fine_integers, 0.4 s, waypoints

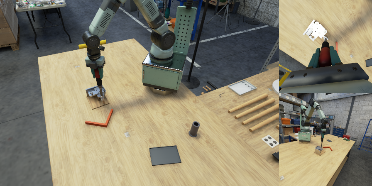R 308 -328 233, -3 0 -100, -20 98 0, 31. Camera 1030 166 841, -71 -24 -66, -32 95 1
30807,-32770,23304,3125,-31008,-14,3112

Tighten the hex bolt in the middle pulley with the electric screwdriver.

30756,-32730,22703,3123,-31026,41,0
